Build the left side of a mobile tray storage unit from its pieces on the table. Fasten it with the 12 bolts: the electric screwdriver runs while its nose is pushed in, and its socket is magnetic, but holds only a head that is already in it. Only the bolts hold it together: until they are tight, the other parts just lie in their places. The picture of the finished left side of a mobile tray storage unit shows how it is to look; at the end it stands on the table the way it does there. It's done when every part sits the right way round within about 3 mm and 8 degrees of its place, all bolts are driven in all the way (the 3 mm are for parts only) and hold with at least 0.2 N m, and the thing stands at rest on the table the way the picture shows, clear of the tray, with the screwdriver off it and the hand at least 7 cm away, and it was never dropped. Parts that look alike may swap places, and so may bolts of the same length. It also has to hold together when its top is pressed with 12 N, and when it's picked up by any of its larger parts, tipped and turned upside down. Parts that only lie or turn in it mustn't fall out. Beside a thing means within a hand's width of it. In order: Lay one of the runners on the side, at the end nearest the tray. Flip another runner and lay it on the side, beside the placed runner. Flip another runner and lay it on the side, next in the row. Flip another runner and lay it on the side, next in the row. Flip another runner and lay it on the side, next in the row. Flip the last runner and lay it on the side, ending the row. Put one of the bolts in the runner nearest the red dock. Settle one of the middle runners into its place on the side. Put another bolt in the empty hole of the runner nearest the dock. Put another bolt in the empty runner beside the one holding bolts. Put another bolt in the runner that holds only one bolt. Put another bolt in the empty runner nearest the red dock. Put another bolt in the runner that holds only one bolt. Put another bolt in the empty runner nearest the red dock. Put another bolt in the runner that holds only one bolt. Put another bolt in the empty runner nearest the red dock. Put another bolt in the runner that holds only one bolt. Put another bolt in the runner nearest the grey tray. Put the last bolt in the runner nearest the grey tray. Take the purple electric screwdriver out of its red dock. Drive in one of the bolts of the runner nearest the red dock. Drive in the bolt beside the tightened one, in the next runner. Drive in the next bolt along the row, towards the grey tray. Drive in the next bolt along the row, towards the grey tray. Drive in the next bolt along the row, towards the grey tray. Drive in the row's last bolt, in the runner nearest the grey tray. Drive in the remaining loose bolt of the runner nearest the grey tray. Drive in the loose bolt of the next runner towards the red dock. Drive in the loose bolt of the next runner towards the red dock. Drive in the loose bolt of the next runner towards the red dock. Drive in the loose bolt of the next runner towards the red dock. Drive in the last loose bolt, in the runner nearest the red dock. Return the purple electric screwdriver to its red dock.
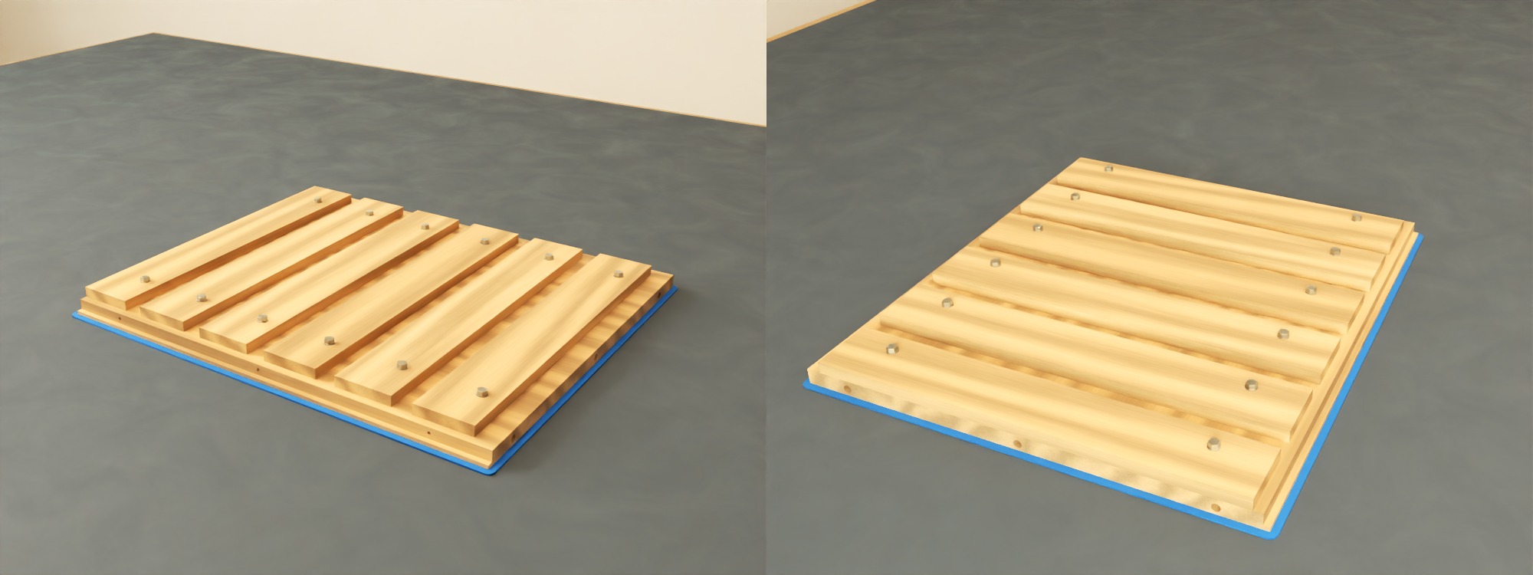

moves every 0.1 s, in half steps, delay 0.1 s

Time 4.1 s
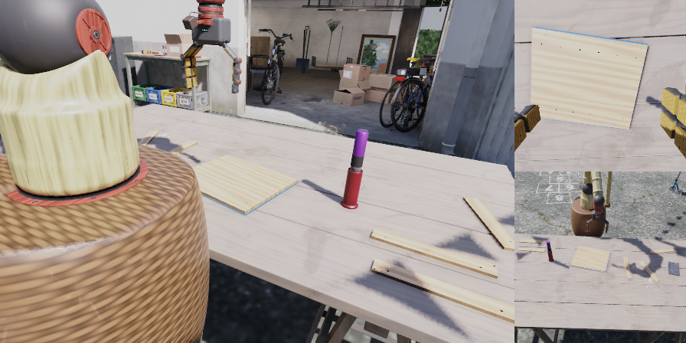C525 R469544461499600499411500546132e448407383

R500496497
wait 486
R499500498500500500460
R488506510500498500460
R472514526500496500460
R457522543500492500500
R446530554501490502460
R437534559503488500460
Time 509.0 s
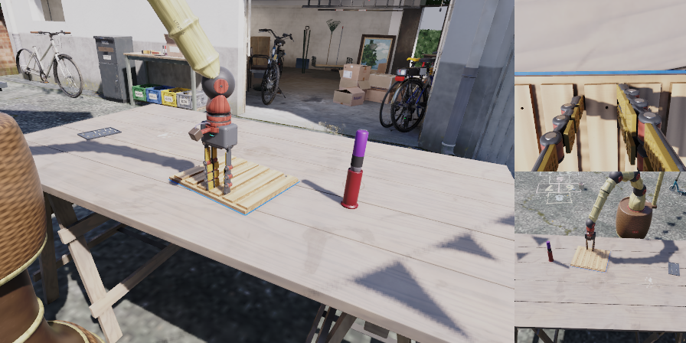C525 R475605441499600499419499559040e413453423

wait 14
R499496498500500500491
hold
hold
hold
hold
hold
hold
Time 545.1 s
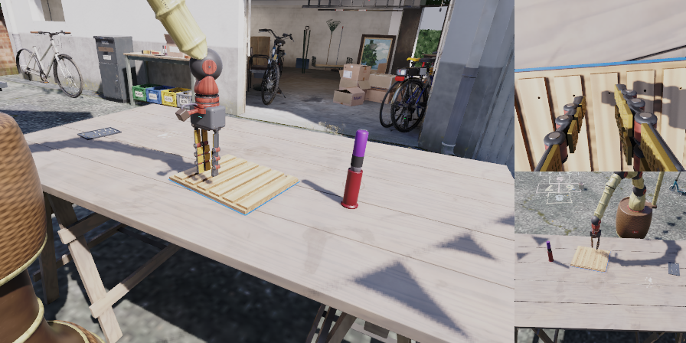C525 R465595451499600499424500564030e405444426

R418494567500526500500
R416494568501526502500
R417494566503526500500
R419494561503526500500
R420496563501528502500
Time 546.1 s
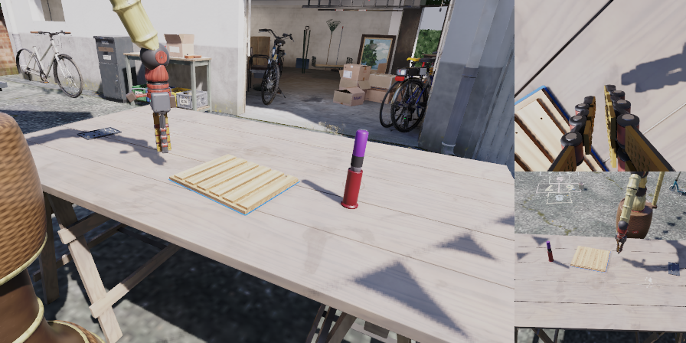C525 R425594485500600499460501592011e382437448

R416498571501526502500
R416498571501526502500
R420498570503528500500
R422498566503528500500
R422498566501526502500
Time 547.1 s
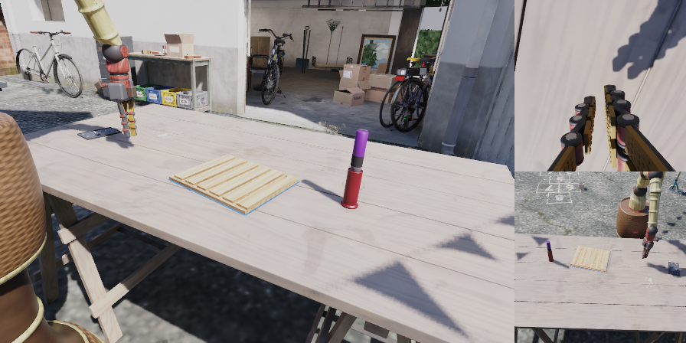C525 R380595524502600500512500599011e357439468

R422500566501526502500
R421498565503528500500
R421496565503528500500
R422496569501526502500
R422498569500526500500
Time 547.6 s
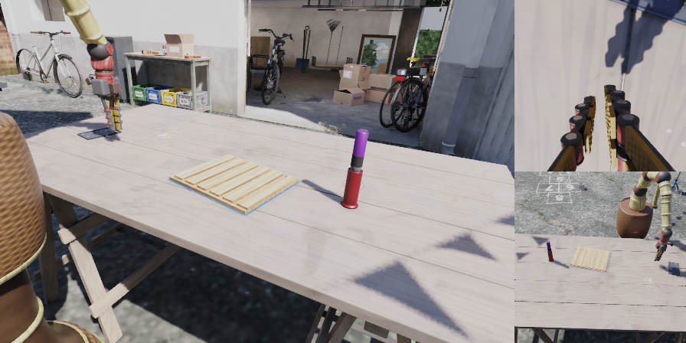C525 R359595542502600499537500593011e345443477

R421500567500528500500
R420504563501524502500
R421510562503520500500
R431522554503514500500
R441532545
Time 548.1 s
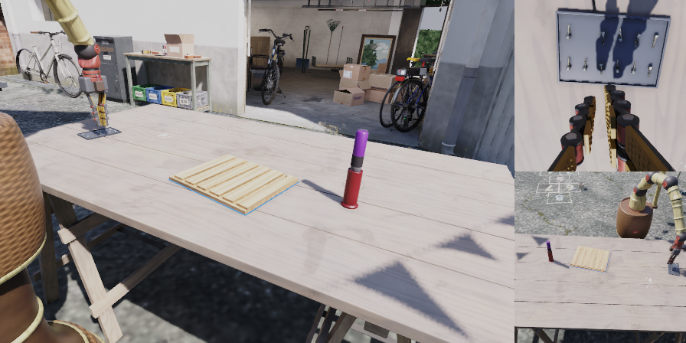C525 R338597561503600498556500583011e333452487

R463536530501502502500
R482532512
R496520501
hold
R500498497
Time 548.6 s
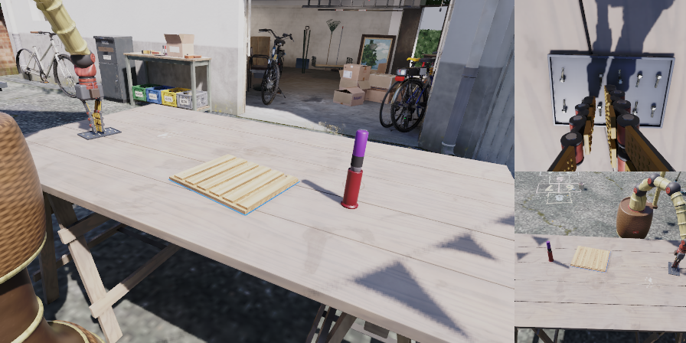C525 R330606567503600498557500582011e328461493

hold
hold
hold
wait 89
R503498495
R506502492
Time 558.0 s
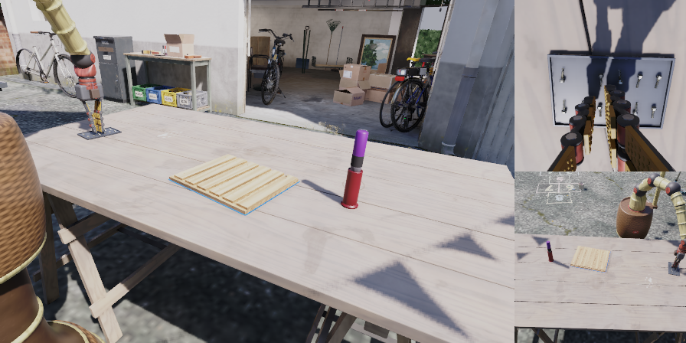C525 R330606566502600499557500582011e328462493

R506504492
R504504492
R502504493
R501504494
R500504497
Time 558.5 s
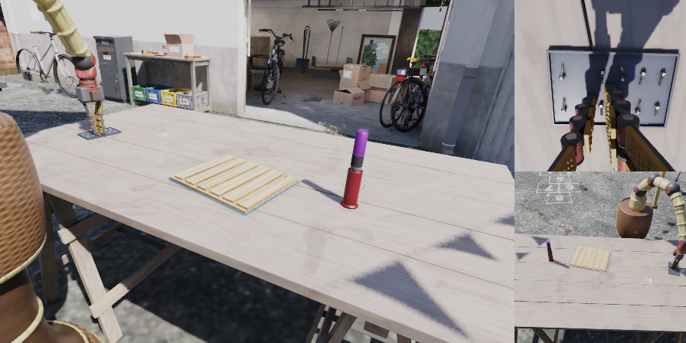C525 R331608565502600499557500582011e328462493

R500504497
hold
hold
hold
hold
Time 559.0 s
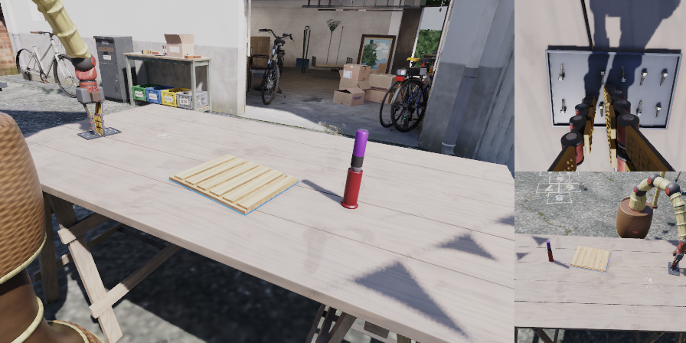C525 R331608565502600499557499582011e328463494

hold
hold
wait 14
R502496496
R502494496
R500492497
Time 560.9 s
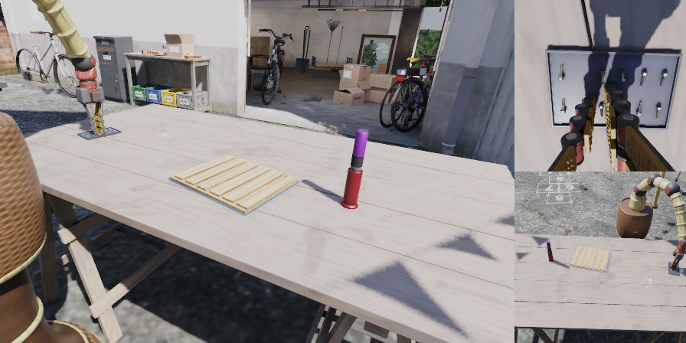C525 R331608565502600499557500582011e328463493

R500492497
R499492498
R499496498
R499500498
R500504497
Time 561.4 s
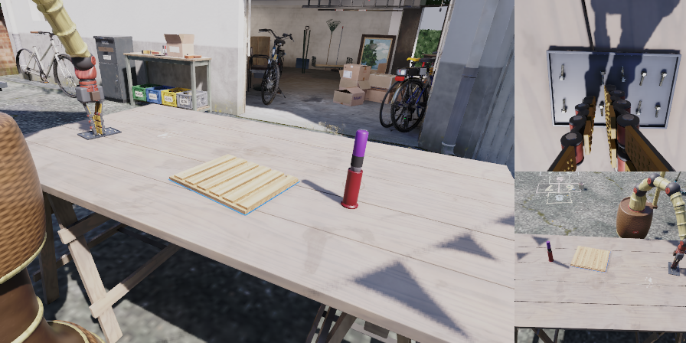C525 R331608565502600499557500582011e328462493

R502504496
R502504496
hold
hold
hold
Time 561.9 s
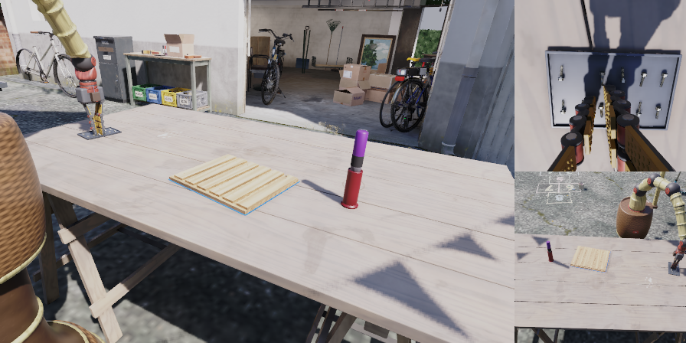C525 R331608565502600499557499582011e328463494

hold
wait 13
R501502494500500500496
hold
hold
R502502496499500498504
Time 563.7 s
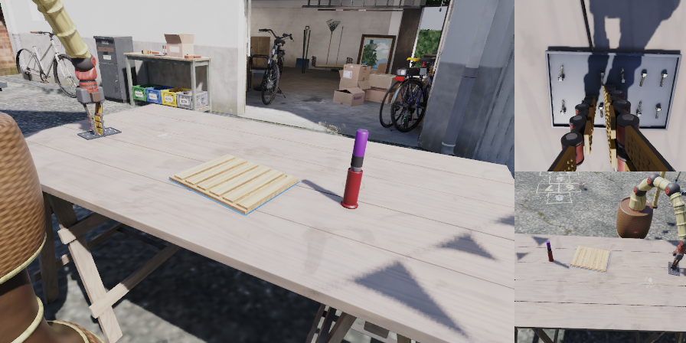C525 R331608565502600500557499582011e328463493

hold
R501502494500500500505
hold
R501492494
R502482493501500504500
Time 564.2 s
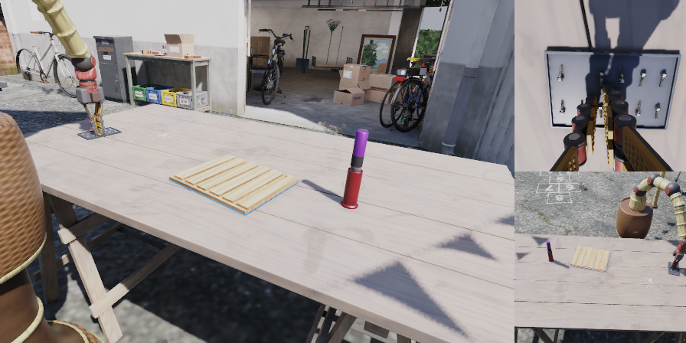C525 R331608565502600500557499582007e328463493

R508474491510504515500
R516476485516508526500
R522480479525510534500
R524486478528510537500
R524490478529512536500
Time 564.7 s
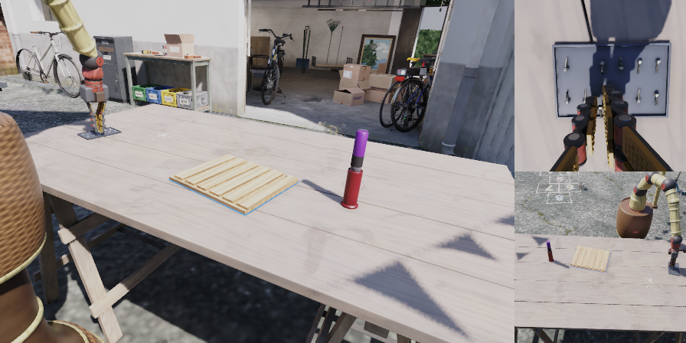C525 R334604563487599510561500579007e336456488

R522496479528512534500
R517504483523508525500
R511510491514504514500
R505508496
hold
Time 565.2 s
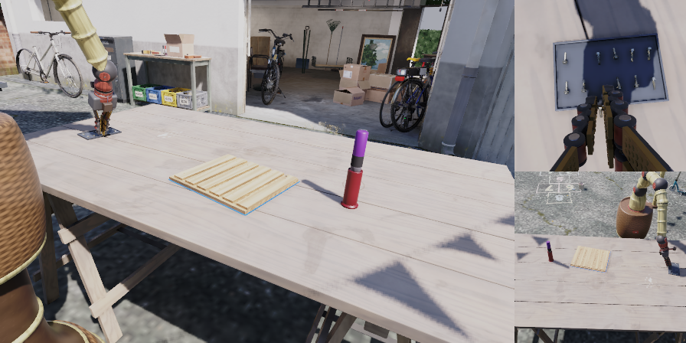C525 R339605559465588532567499574007e347458478

R500498497
hold
hold
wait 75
R500498497
R499502498501500502500
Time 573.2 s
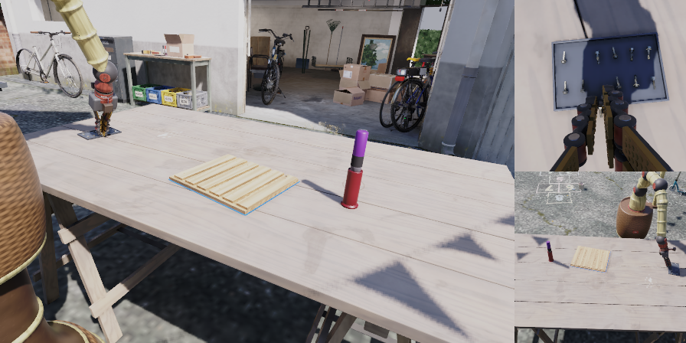C525 R339606559465588532567499574007e348458478

R497504500
R499502498
R500500497
R500500497
R500500497
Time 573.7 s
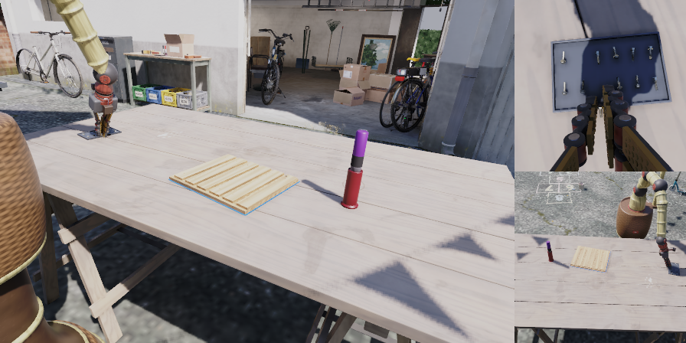C525 R338607559465588532567499574007e348460479

R502500499
hold
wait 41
R500500497500500500515
R500500497500500500505
hold
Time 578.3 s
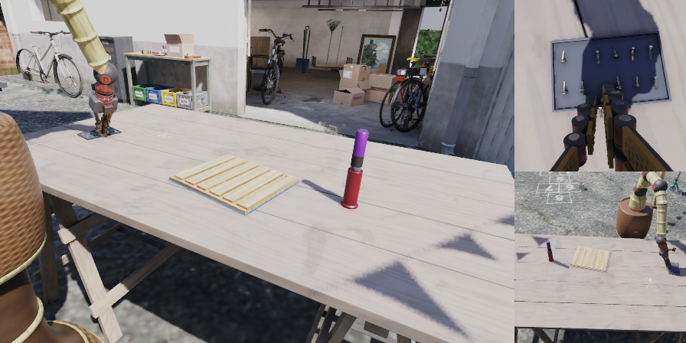C525 R339607559465588532567500574007e348460479

hold
hold
hold
hold
R500492497
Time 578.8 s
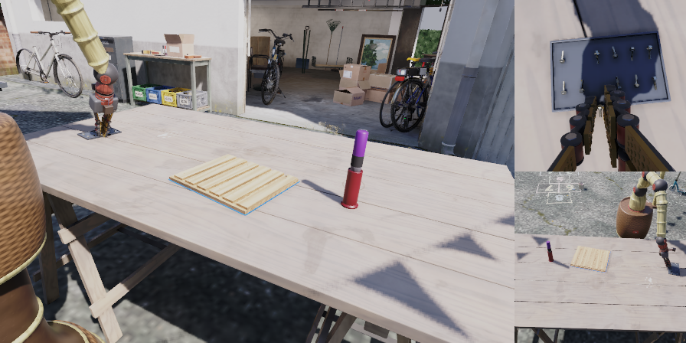C525 R339607559465588532567500574011e348460479

R497488497497500497500
R496488498489498486500
R496492501478496476500
R495494504473494470500
R494496502472494466500
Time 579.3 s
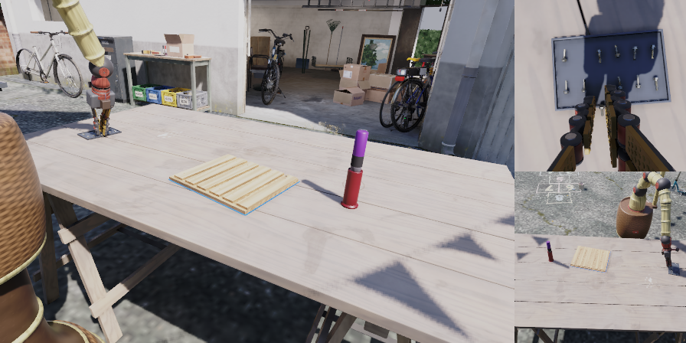C525 R338606559474594522566500575012e344456482

R493496501470492463500
R494498499469492458500
R498498501472494463500
R498498501479496471500
R501496502488498482500
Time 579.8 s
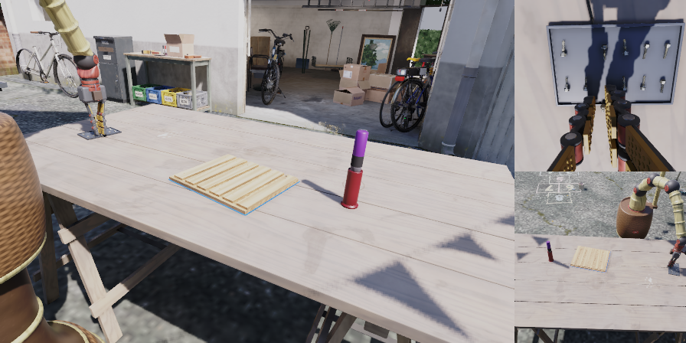C525 R336606560505600496561500579012e331458492

hold
hold
hold
hold
R500496497
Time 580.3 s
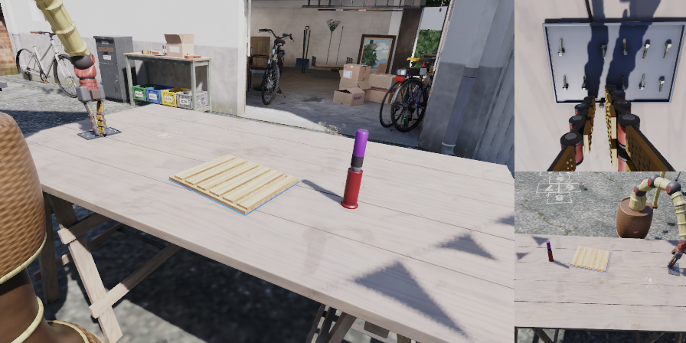C525 R336606561510599492560500580012e328460494

hold
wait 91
R500498497
R500500497
R502502499
R502502499
